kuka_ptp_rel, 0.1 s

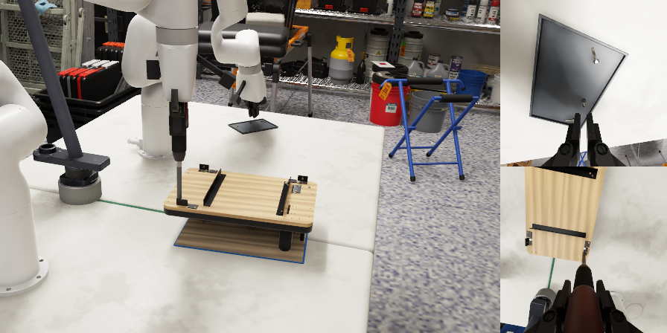R joints 7 -35 26 137 16 75 11, 307 -117 279, 2 1 -100, 26 -97 -1, 34. L joints 10 15 -65 148 41 16 159, 255 699 51, 9 20 -98, -94 35 -1, 8. Camera 670 -1010 610, -22 89 -40, 96 26 5

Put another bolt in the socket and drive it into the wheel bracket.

R: GRIP(0.0)
L: PTP_REL {A1 -1.29, A2 0.95, A3 1.97, A4 -0.08, A5 1.53, A6 -0.76, A7 -0.28}
L: GRIP(9.0)
